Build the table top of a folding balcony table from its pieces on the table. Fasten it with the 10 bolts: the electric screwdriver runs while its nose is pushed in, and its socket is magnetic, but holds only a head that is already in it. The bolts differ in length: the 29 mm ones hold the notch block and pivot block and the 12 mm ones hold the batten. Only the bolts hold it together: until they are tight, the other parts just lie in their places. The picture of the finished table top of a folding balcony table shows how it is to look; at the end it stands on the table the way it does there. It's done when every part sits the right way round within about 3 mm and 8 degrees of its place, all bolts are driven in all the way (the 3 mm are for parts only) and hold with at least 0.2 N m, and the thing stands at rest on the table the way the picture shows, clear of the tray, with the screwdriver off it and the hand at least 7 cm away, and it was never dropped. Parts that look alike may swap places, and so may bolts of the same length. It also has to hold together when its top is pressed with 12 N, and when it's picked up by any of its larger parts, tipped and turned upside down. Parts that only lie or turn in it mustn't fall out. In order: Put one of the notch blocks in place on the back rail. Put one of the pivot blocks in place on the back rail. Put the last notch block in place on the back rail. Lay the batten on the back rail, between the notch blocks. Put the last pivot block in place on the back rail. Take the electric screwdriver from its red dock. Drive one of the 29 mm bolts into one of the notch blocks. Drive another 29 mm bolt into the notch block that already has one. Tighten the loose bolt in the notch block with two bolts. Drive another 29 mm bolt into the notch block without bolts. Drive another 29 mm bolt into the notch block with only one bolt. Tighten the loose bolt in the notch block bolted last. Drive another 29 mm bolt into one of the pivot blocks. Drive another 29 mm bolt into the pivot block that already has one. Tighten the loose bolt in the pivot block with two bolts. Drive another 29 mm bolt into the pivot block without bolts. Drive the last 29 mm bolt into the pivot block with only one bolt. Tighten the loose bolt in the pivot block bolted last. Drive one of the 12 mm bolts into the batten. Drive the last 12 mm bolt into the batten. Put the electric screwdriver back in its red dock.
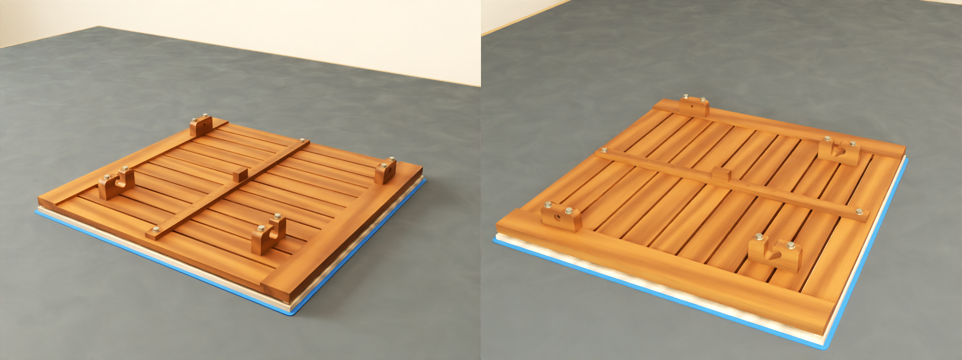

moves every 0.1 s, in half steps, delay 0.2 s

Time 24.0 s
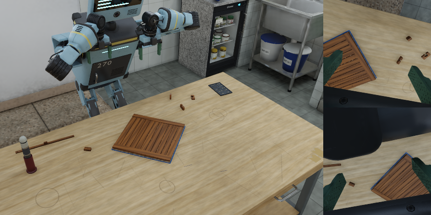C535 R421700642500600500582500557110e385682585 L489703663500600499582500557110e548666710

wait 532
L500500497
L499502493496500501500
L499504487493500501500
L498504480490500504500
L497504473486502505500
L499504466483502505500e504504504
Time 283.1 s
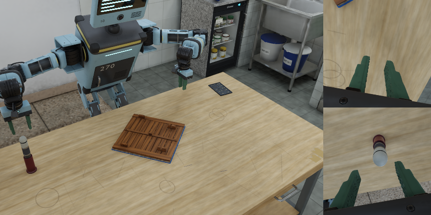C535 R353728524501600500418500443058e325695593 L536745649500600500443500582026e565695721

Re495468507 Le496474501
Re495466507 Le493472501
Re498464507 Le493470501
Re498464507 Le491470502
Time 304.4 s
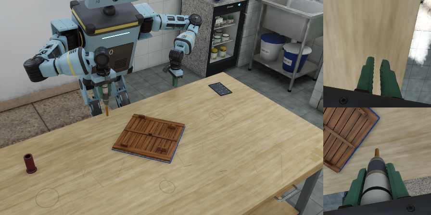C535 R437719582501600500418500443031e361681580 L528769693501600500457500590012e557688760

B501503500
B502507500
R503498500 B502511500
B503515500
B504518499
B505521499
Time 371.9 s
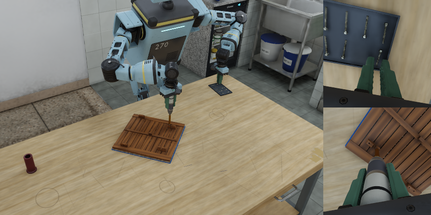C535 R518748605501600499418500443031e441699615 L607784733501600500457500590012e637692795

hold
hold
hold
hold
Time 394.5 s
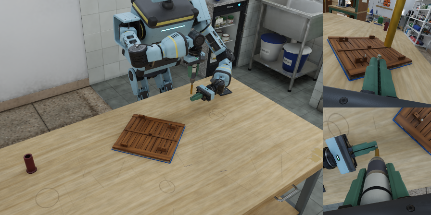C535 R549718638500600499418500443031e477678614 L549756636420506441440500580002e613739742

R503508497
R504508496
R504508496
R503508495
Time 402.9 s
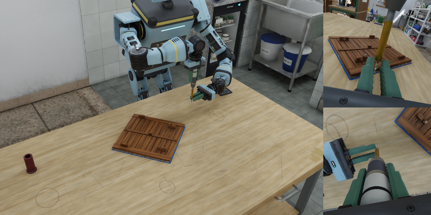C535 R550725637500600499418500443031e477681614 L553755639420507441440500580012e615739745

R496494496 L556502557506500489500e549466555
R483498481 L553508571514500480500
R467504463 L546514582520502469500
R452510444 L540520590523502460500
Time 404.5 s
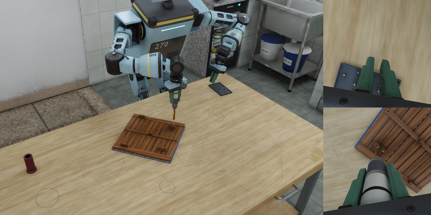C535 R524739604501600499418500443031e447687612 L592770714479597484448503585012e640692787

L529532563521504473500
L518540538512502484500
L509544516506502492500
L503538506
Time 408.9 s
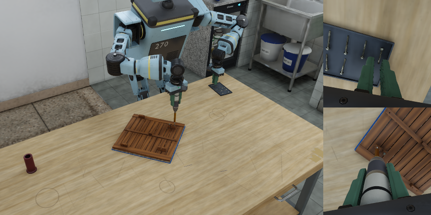C535 R525742603501600499418500443031e448689613 L599783729500600500450500587012e639696787

hold
hold
hold
hold
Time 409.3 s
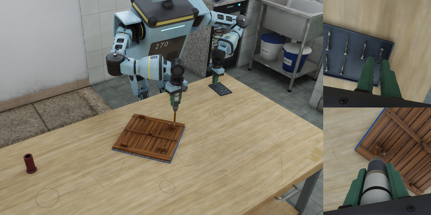C535 R525742603501600499418500443031e448689613 L599783729500600500450500587012e639696787

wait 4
R499496501
hold
R499496499
hold
R499500501
R500502503
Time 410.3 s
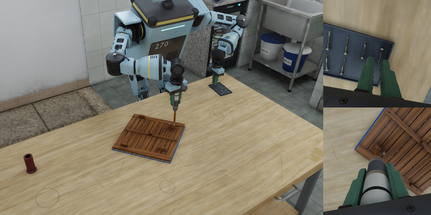C535 R525742603501600499418500443031e448689613 L599783729500600500450500587012e639696787

R501504501
R501506501
R500498500
hold
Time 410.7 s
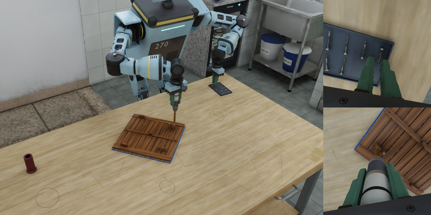C535 R525742603501600499418500443031e448689613 L598783729500600500450500587012e639696787

hold
hold
hold
hold
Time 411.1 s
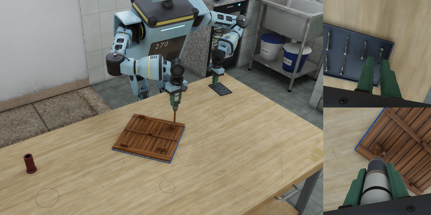C535 R525742603501600499418500443031e448689613 L599783729500600500450500587012e639696787

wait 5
R499496501
R499494501
hold
R500498500
R500502500
R500504500
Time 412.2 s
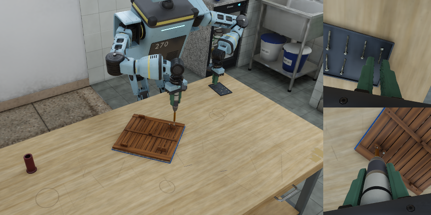C535 R525741603501600499418500443031e447689613 L599783729500600500450500587012e639696787

R499504501
R499506501
R500498500
hold
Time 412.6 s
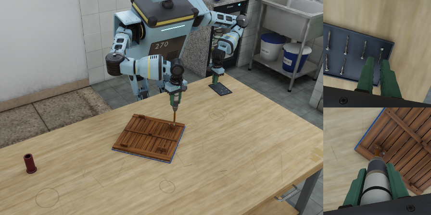C535 R525742603501600499418500443031e447689613 L599783729500600500450500587012e639696787

hold
hold
hold
hold
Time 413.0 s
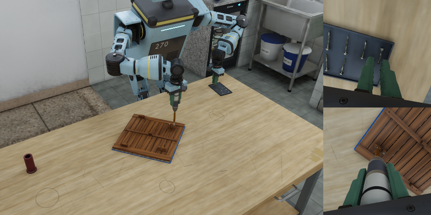C535 R525742603501600499418500443031e447689613 L598783729500600500450500587012e639696787

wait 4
R499498501
R499496501
R500496500
R501496499
hold
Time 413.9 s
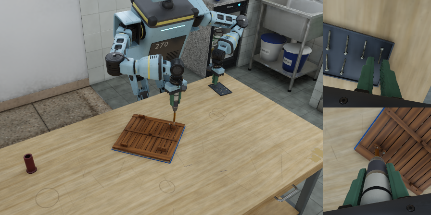C535 R524742603501600499418500443031e447689613 L599783729500600500450500587012e639696787

R500500500
R500502500
R500504500
R500504500
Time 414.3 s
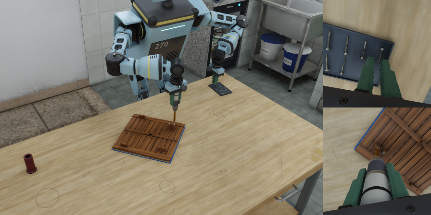C535 R525742603501600499418500443031e447689613 L599783729500600500450500587012e639696787

R500498500
hold
hold
hold
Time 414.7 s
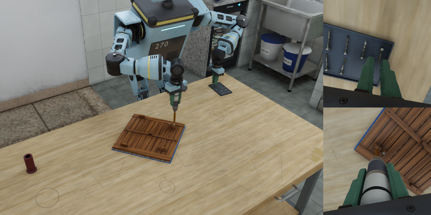C535 R525742603501600499418500443031e447689613 L598783729500600500450500587012e639696787

hold
hold
hold
hold
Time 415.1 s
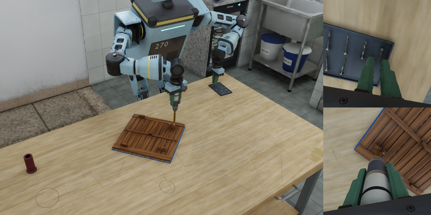C535 R525742603501600499418500443031e447689613 L599783729500600500450500587012e639696787

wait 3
R500496500
hold
R501496499
hold
R500500500
R501502501
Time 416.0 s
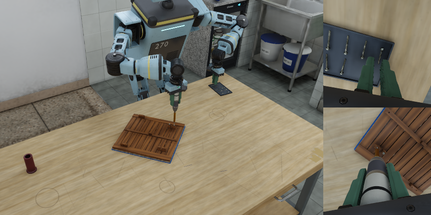C535 R525742603501600499418500443031e447689613 L599783729500600500450500587012e639696787

R500504500
R500504500
R500506500
R500510500
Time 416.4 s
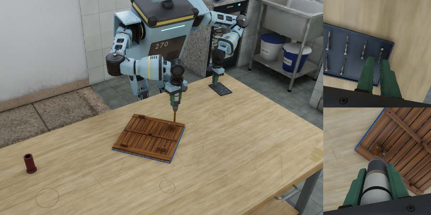C535 R525743603501600499418500443031e448689613 L599783729500600500450500587012e639696787

R500510500
R499510499
R499510499
R499508501
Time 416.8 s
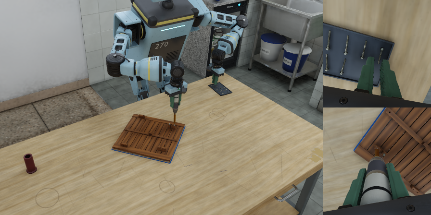C535 R525745603501600499418500443031e448690613 L599783729500600500450500587012e639696787

R500506503
R501504501
R500504500
R500504500
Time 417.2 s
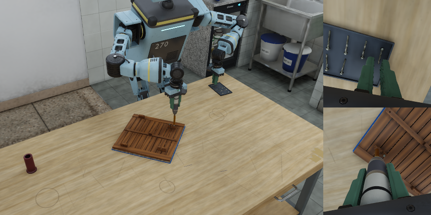C535 R525747603501600499418500443031e447691613 L598783729500600500450500587012e639696787

hold
R500498500
hold
hold
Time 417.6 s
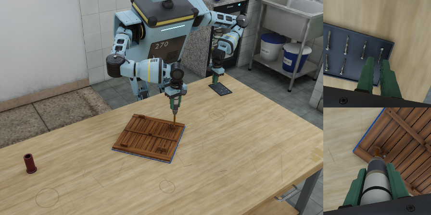C535 R525747603501600499418500443031e448691613 L598783729500600500450500587012e639696787

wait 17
R500500500
R503500500
R503502500
R501502501
R500502503
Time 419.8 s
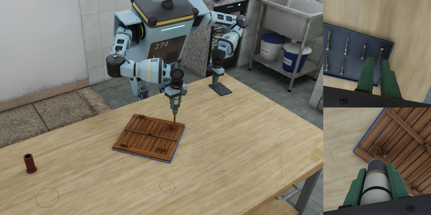C535 R525747603501600499418500443031e448692613 L598783729500600500450500587012e639696787

R497500503
hold
R497500500
hold
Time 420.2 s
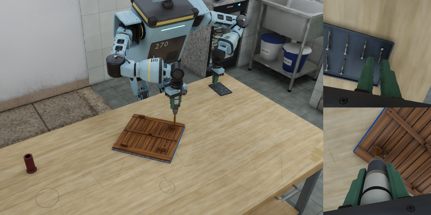C535 R525748603501600499418500443031e447692613 L598783729500600500450500587012e639696787

R499500499
R500500497
R500500497
R503500497
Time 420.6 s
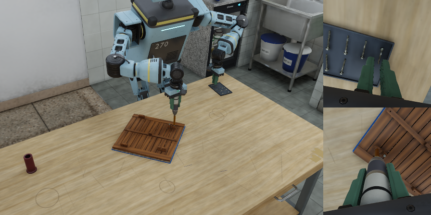C535 R525748603501600499418500443031e447692613 L598783729500600500450500587012e639696787

hold
R503500503
hold
R500500503
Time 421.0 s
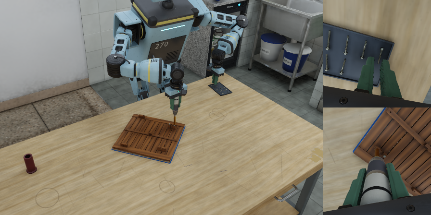C535 R525748603501600499418500443031e448692613 L599783729500600500450500587012e639696787

R500498503
R497498503
R494500500
R496500498
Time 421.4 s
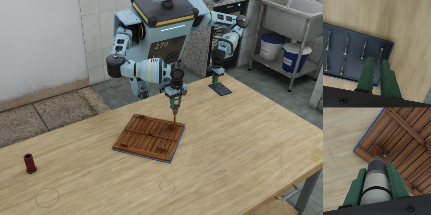C535 R525748603501600499418500443031e448692613 L598783729500600500450500587012e639696787

R499500499
R501500499
hold
R501500499
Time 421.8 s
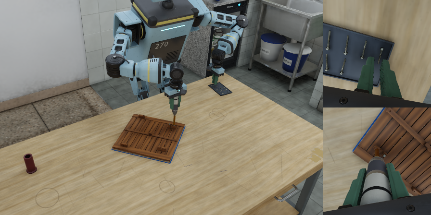C535 R524748603501600499418500443031e447692613 L598783729500600500450500587012e639696787

hold
R500500500
hold
Re502558511
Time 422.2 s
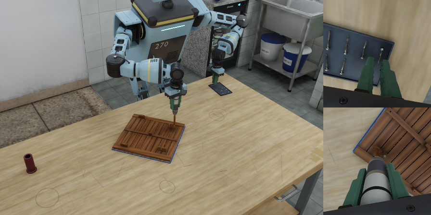C535 R525748603501600499418500443031e447692613 L599783729500600500450500587012e639696787

hold
hold
R500502500
R500504500
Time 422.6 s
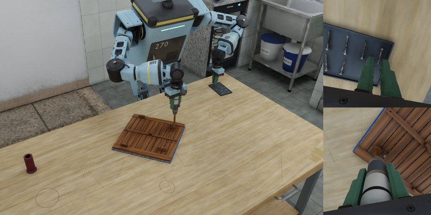C535 R525748603501600499418500443031e448699614 L598783729500600500450500587012e639696787

R500510500
R499514501
R500512500
hold
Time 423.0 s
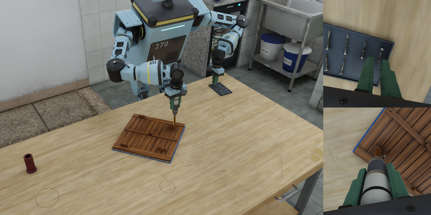C535 R525748603501600499418500443031e448699615 L598783729500600500450500587012e639696787

R499508499
hold
hold
hold
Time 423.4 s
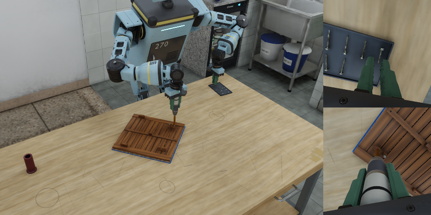C535 R525748603501600499418500443031e448699614 L598783729500600500450500587012e639697787

hold
R499510499
R497510500
hold
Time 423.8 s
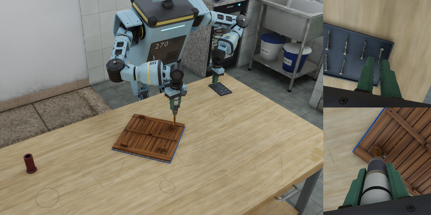C535 R525749603501600499418500443031e448699615 L598783729500600500450500587012e639696787

R497508500500500500500
hold
hold
hold
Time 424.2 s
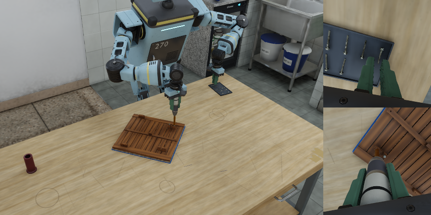C535 R525749603502600499418501443031e447700615 L598783729500600500450500587012e639696787

hold
hold
hold
hold
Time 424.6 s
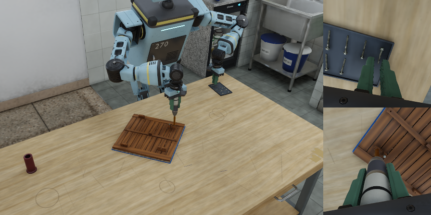C535 R525749603502600499418501443031e447700615 L598783729500600500450500587012e639696787

R500508500
R500510500
hold
R500510500
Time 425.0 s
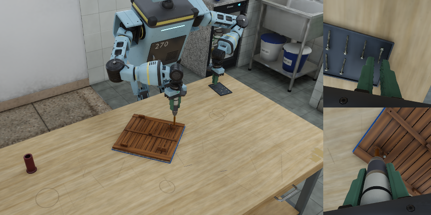C535 R525749603501600499418501443031e447700615 L598783729500600500450500587012e639696787

hold
hold
hold
hold
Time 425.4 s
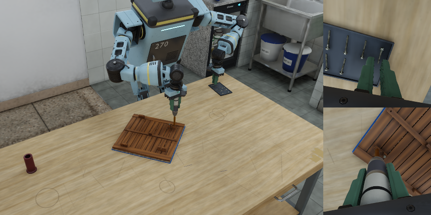C535 R525749603501600499418500443031e448700615 L598783729500600500450500587012e639696787

R500510500
hold
hold
R499508501
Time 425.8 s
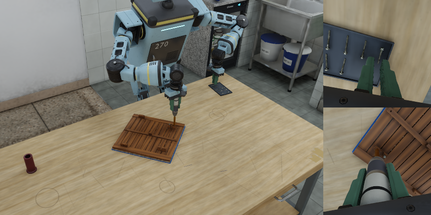C535 R525749603501600499418500443031e448700615 L598783729500600500450500587012e639696787

hold
hold
hold
R500508500
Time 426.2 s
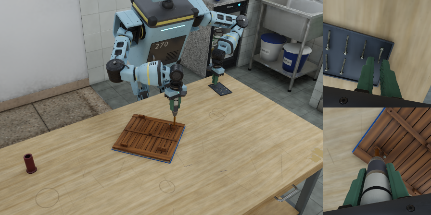C535 R525750603501600499418500443031e447700615 L598783729500600500450500587012e639696787

hold
R500510500
hold
hold
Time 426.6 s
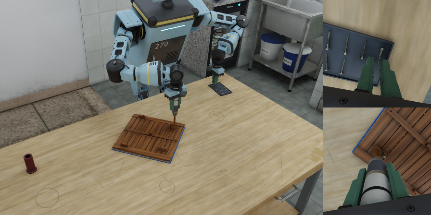C535 R525750603501600499418500443031e448700615 L598783729500600500450500587012e639696787

hold
hold
hold
R500508500
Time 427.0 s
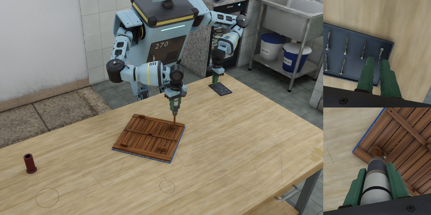C535 R525750603501600499418500443031e448700615 L598783729500600500450500587012e639696787

hold
hold
hold
hold
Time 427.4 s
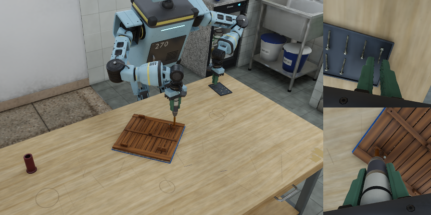C535 R525750603501600499418500443031e448700615 L598783729500600500450500587012e639696787

hold
hold
hold
hold
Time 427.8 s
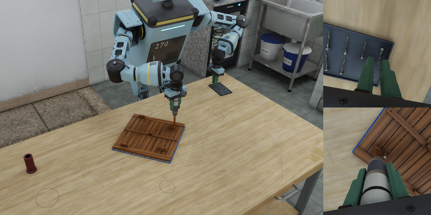C535 R525750603501600499418500443031e448700615 L598783729500600500450500587012e639696787

hold
hold
hold
hold
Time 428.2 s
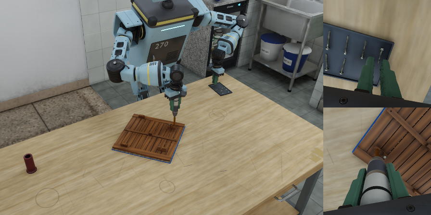C535 R525750603501600499418500443031e448700615 L598783729500600500450500587012e639696787

hold
hold
hold
hold
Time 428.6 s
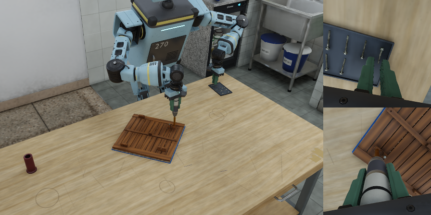C535 R525750603501600499418500443031e448700615 L598783729500600500450500587012e639696787

hold
hold
hold
L499502499
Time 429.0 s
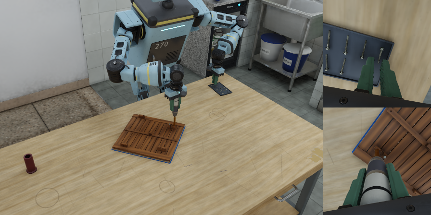C535 R525750603501600499418500443031e448700615 L598783729500600500450500587012e639696787

L495504497
L495504497
L496504496500498500500
L496506496
